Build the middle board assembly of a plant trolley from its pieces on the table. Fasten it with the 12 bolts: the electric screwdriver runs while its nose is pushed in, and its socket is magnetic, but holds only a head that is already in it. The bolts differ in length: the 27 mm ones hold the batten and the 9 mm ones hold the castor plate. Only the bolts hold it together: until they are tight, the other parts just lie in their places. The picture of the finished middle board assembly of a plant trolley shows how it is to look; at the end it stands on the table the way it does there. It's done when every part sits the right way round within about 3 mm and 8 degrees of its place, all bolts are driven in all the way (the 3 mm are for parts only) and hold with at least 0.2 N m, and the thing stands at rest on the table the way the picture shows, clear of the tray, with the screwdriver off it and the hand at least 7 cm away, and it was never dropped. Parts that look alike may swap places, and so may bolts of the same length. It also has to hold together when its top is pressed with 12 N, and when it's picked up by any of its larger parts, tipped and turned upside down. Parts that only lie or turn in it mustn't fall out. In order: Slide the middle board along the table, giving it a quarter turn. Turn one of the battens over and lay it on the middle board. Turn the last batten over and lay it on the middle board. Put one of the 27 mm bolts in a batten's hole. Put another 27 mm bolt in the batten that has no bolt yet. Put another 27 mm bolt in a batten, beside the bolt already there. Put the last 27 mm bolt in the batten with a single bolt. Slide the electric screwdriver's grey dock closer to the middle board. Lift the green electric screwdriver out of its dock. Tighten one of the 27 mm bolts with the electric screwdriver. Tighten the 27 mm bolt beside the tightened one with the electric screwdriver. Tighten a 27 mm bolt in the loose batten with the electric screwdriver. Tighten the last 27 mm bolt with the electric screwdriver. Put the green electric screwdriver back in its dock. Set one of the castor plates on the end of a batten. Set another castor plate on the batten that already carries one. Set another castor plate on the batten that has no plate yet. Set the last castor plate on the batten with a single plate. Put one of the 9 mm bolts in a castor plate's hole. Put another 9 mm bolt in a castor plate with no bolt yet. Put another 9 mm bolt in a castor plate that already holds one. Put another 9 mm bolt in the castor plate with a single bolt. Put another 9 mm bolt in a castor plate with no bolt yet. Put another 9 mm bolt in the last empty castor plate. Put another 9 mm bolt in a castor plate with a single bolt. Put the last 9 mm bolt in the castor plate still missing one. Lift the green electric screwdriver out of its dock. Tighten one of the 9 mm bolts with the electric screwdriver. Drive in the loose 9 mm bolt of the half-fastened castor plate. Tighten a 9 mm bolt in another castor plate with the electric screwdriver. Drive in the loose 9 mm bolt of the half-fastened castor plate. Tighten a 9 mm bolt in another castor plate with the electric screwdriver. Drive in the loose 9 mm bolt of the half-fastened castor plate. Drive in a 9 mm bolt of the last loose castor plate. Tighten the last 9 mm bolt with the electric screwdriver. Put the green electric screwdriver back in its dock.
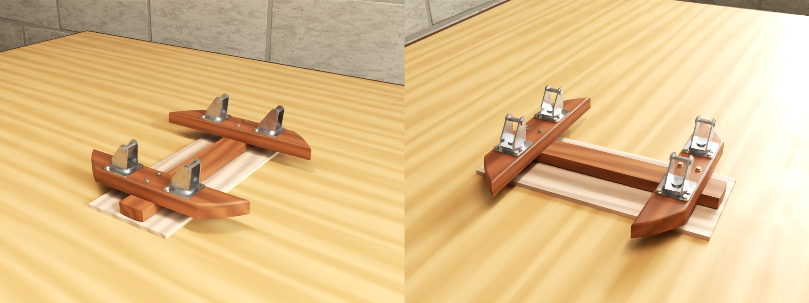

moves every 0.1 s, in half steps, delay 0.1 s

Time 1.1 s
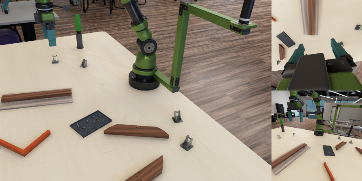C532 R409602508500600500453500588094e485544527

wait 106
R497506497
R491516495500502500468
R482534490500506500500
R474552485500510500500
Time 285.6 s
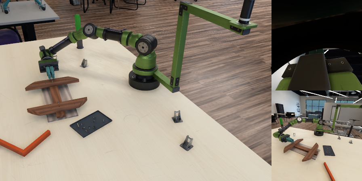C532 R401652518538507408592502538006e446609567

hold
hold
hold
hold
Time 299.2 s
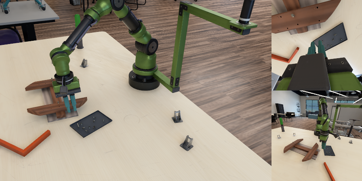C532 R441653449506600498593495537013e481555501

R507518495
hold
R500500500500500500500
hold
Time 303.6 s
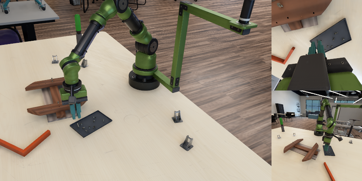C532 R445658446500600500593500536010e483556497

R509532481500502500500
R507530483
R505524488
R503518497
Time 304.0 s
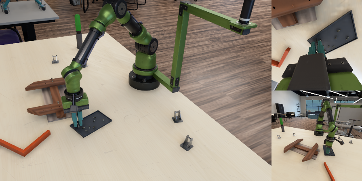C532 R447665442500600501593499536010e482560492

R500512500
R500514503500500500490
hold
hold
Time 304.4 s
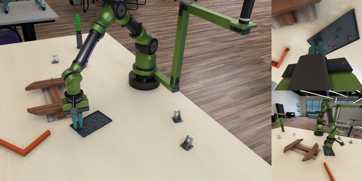C532 R446666442500600500593500535010e482561492

hold
hold
hold
hold
hold
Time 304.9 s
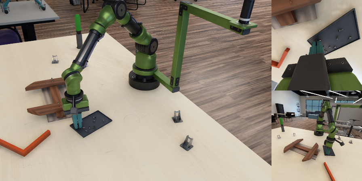C532 R446666441500600500593500536006e482561492

hold
hold
hold
hold
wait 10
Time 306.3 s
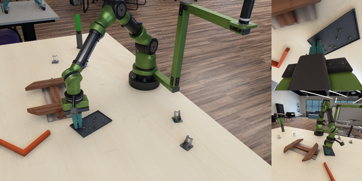C532 R446666441500600500593500536006e482561492

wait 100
R502506504
R502502504
R505494504
R506484505
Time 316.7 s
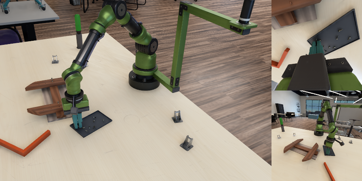C532 R446666442500600500593500536005e482560492

R509484511
R500500500
hold
hold
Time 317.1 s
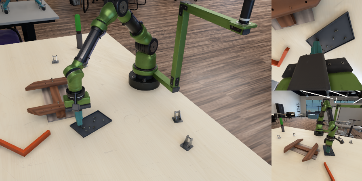C532 R447664443500600500593500536000e483559493

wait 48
R500500500500500500514
R500494503500500500513
R498484506
R492474515
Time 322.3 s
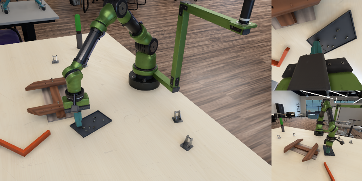C532 R447664442500600500593500536000e483559493

R485470524500498500500
R486474522
R491482516
R495490509
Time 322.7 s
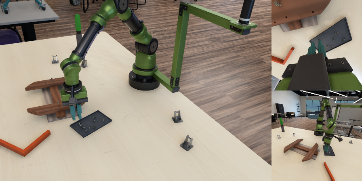C532 R445658446500600500593500536013e483556497

hold
hold
hold
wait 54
R501502498506500502500
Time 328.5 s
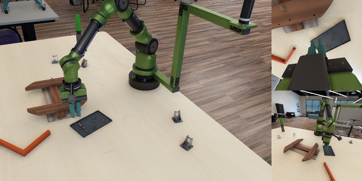C532 R444657447500600500593500536013e483555497

R504504495516498506500
R509510492531498514500
R514514491542498519500
R513512488548498521500
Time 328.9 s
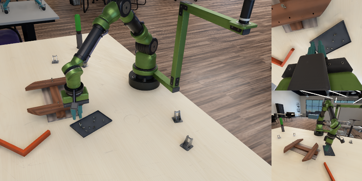C532 R446658446493598517593500538013e486558492

R513512488548496521500
R511510491538496515500
R508504494523498510500
R503502497512500505500
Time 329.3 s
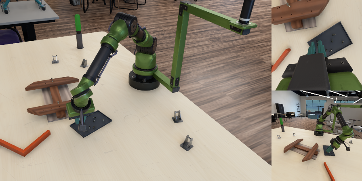C532 R448660444481587546592500540013e492570476

R501502498
R500500500
hold
hold
hold
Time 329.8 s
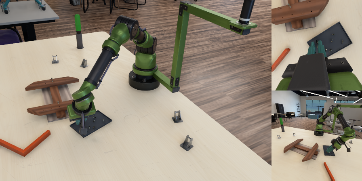C532 R449661444479585549592500540013e494572474

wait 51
R500502500
R499510502
R499518502
R499520502
R498516499499502502500
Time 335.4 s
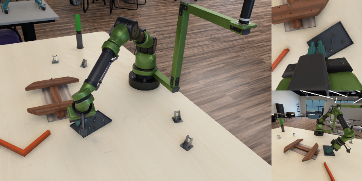C532 R448663444479585549592499540013e493573474

R500512500
R500508500
hold
R500502500500498500487
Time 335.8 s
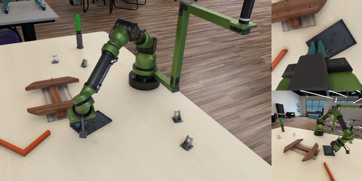C532 R448665444479585548592500539013e493575473

hold
hold
hold
hold
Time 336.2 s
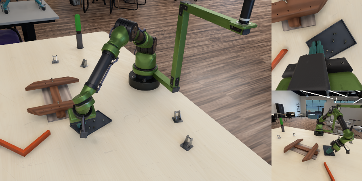C532 R448665444479585548592500540006e493574473

hold
hold
hold
hold
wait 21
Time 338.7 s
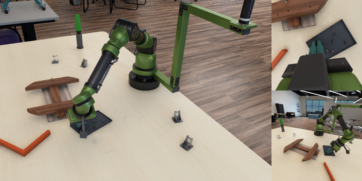C532 R448665444479585548592500540006e493574473

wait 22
R500496500
R500490500
R499482502500502500500
R505478507500510500500
R514482518500526500500
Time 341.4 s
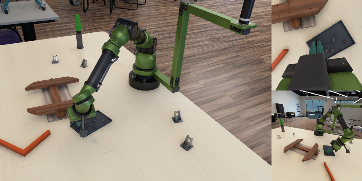C532 R448663444479585548592500539006e493573474

R523492528500536500500
R528502532501542498500
R523508525501536498500
R512512516500522500500
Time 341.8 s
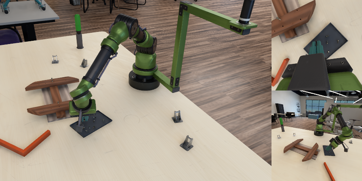C532 R453661449492585552599500516006e493571475

R506514508
R500514503500502500500
R500512500
R500506500
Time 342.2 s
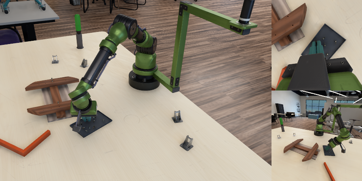C532 R454664452497585553600500505006e492572475

R500504500500500500514
R500502500500500500507
hold
hold
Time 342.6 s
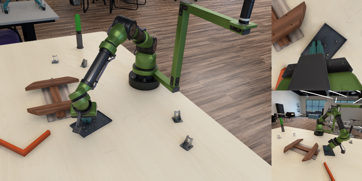C532 R454665452497585553600500505006e492573475

hold
hold
hold
hold
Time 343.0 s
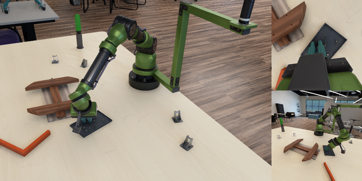C532 R454665452497585553600500505013e492572475

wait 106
R500492500
R500484500497500500500
R502476504490500499500e496466526
R501472508479500497500
R499476513463500497500
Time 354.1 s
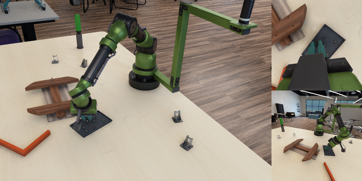C532 R454662452497587550600500505013e492569477

R500482516450502496500
R500486516447502496500
R499490513453500499500
R498494509465500501500
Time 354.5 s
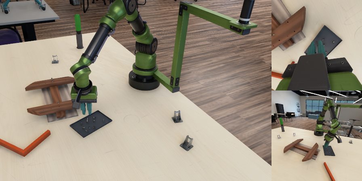C532 R454657455500598518600499505013e491554494

R498496506479500500500
R500498503490500499500
hold
R500500500
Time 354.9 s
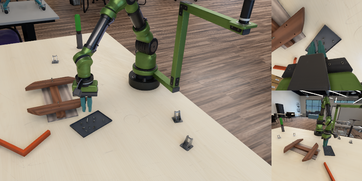C532 R454656457499600500600501505013e492548502

R500500500500500500500
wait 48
R500502497
R501508493
R503514481500498500500
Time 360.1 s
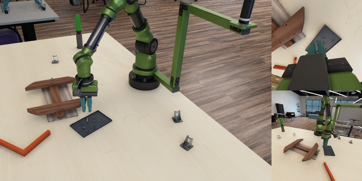C532 R454657456499600500600501505013e492548502

R504522469500496500500
R503530463500496500500
R502532464
R501528472498498499500
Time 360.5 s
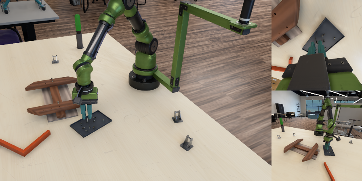C532 R455662450500600500600500507013e490552497

R502522483
R499516492
R500510497
hold
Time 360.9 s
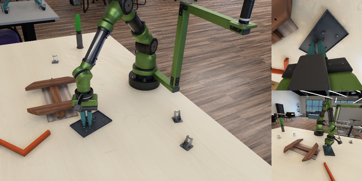C532 R455667446500600499600500508013e488556493

hold
R499500502500500500487
hold
hold
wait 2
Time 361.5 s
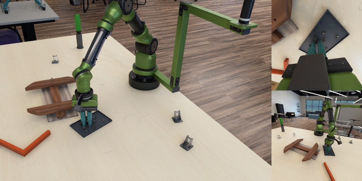C532 R455667446500600499600500508012e488556493

hold
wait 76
R500494500
R500486500500498500500
R497476500503492503500
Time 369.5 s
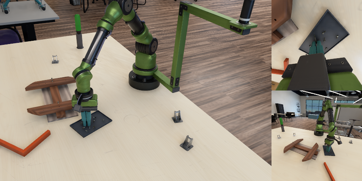C532 R455666446500600499600500508006e488556493

R493466502505482504500
R490464505508466507500
R485472508511450509500
R479480508515438510500
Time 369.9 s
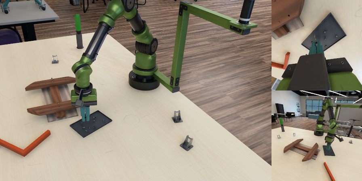C532 R453660447497600502597502522006e490553495

R476484509519430509500
R476488509523426507500
R475486510526426507500
R477486511529426504500
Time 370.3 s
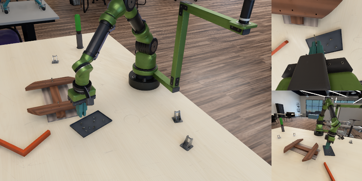C532 R449656449486598512573502568006e490553495

R477486511531428501500
R477486511534430498500
R478486513535430496500
R478486513537430495500
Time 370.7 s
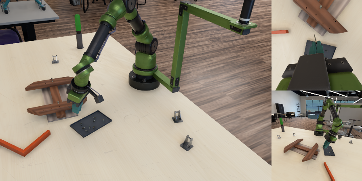C532 R443653451476594524527483595006e490555493

R477486511539432492500
R477484511542434489500
R478484513544436486500
R479484511546438484500
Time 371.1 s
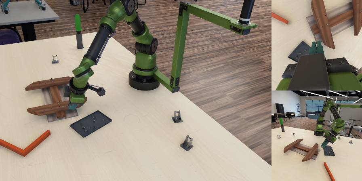C532 R438650454466587535476456586006e490557490

R477486511546438482500
R475486513548440479500
R477486514550444477500
R478486513551446476500
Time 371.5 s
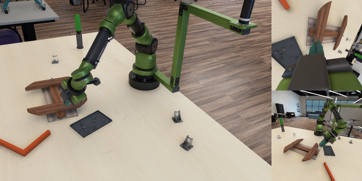C532 R433646457458578546436438546006e489559487

R479484511554446473500
R479484511555450471500
R481484513555452468500
R481486513553456467500
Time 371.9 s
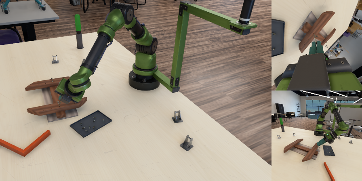C532 R429643459452567557416446492006e489563484

R480486514553460467500
R481494515548466470500
R484502512539472473500
R485512511531480480500
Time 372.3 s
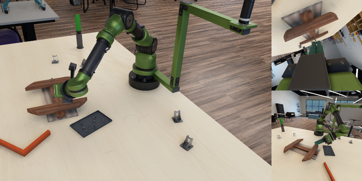C532 R425640463448555565416479451006e489567480

R488518511520488486500
R492524509512492492500e484514497
R493526508505496497500
R495522506
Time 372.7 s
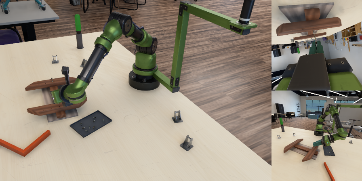C532 R422644465447549569420498440006e487571479

R496514502
hold
R500502500
hold
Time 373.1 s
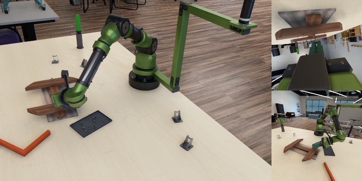C532 R421647466447549569421499439006e485572478

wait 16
R499502502
hold
R497502503
R497504503500502500500
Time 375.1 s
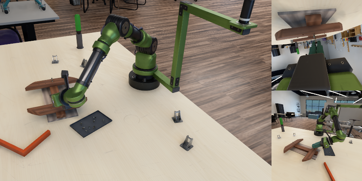C532 R421648466447549569420498439006e485572478

R497504503
hold
R497502500
hold
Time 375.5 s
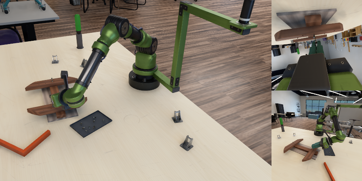C532 R420648466447549569420498440006e485573478

R499502502
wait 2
R499500502
R499500502503500503500
R500500500508500507500
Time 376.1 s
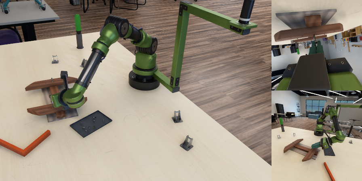C532 R420649466447549569420498440006e484573478

R504500495514500512500
R505498494519500514500
R507500492524500518500
R507500492525500520500
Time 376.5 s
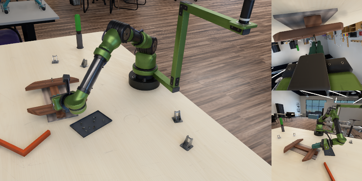C532 R420648466444538574420498440006e487578474

R508502491524500518500
R508502491522500517500
R507504492516498512500
hold
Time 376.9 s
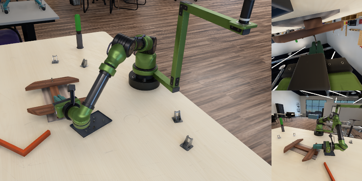C532 R422648464440514579420498440006e492589466

R501506498500500500500
R501506498
hold
hold
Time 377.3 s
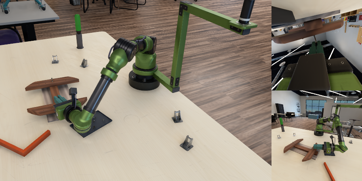C532 R422647464439510579421497439006e493591465

hold
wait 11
R501502498
R501498498
R502496501492500493500
